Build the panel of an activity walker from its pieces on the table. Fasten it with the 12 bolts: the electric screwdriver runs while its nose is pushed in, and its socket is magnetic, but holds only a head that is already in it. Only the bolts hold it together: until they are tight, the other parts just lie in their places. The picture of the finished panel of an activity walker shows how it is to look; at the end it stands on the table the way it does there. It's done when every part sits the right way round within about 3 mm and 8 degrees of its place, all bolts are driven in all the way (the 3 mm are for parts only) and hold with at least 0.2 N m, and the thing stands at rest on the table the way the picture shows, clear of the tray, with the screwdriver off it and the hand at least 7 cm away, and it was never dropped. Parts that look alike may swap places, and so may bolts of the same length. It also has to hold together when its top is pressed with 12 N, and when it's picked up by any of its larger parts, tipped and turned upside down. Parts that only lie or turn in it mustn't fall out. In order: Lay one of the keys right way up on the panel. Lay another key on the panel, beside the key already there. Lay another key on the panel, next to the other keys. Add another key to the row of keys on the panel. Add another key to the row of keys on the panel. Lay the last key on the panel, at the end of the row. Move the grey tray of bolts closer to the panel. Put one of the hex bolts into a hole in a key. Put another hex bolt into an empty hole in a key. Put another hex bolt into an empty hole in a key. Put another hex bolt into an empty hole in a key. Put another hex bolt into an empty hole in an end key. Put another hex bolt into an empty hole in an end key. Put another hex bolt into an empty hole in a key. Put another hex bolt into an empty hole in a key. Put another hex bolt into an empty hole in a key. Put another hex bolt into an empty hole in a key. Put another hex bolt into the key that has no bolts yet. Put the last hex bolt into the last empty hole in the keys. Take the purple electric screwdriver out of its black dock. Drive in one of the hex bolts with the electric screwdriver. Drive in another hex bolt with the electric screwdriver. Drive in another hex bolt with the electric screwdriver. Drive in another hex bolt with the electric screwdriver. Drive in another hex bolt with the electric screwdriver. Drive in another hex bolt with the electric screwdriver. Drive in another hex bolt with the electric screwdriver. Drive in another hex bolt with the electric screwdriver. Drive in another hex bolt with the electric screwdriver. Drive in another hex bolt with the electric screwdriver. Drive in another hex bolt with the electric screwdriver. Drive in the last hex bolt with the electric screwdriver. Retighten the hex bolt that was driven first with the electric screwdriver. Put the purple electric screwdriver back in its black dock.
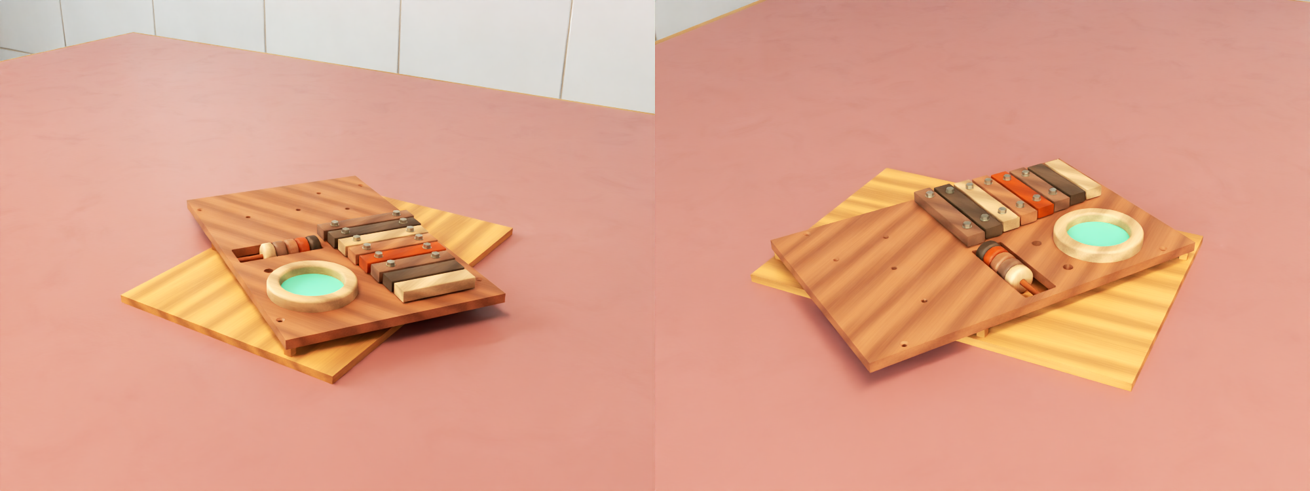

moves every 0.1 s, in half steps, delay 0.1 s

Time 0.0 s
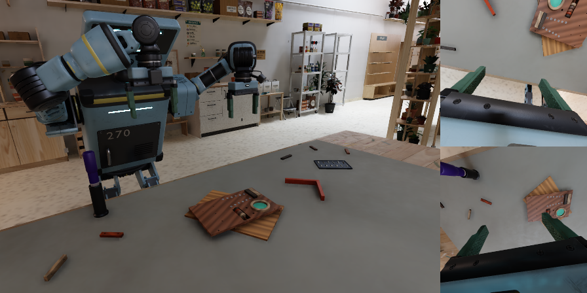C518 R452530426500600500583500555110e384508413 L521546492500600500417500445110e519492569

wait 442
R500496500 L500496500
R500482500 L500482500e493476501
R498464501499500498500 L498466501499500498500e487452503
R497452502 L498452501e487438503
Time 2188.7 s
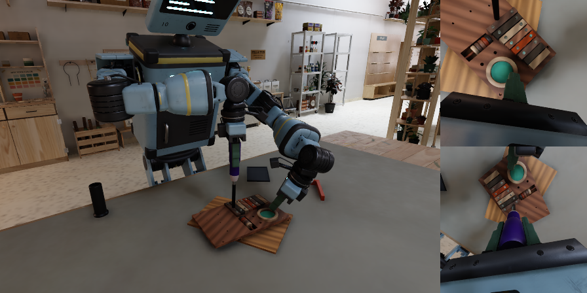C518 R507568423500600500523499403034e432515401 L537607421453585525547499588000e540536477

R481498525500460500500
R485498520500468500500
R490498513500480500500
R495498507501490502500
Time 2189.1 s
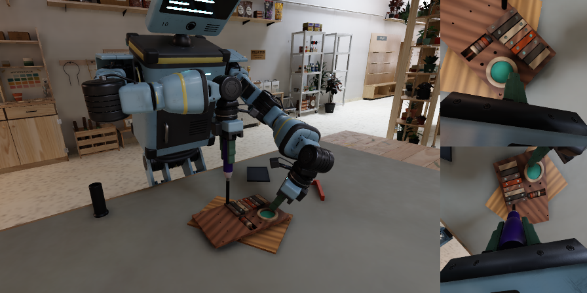C518 R503568428500600500548500412034e430515401 L537607421453585525547499588000e540536477

hold
R500498500500500500500
hold
hold
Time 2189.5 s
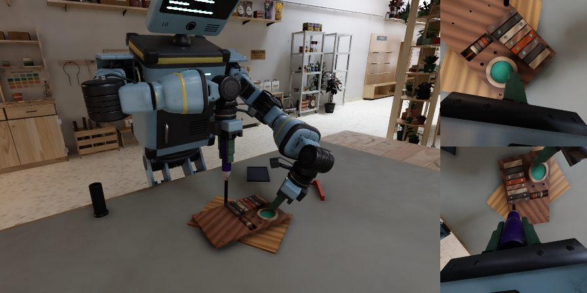C518 R502568428500600500550500414034e431515401 L537607421453585525547499588000e540536477

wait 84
R501500502
R504502505
R506504508
R506506511
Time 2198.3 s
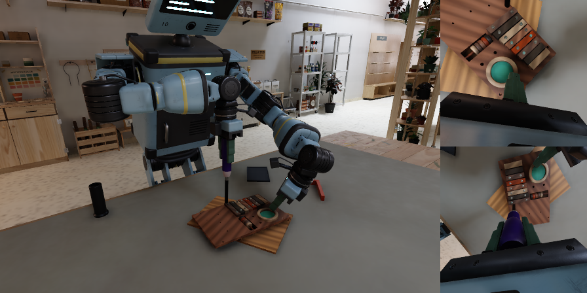C518 R503568429500600500550500414034e431515401 L537607421453585525547499588000e540536477

R507508512
R506506511
R504504505
hold
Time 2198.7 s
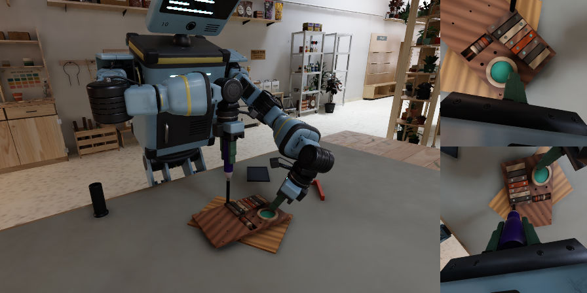C518 R504570432500600500550500414034e433516402 L537607421453585525547500588000e540536477

R500502500
hold
hold
hold
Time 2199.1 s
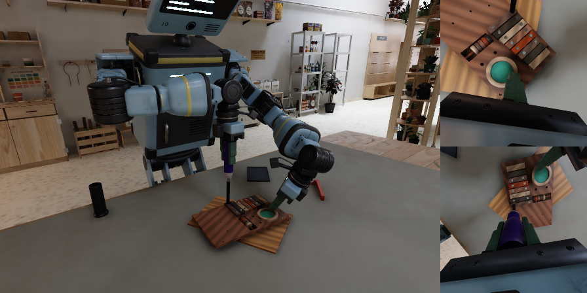C518 R504571432500600499550500413034e433517402 L537607421453585525547500588000e540536477

hold
hold
hold
hold
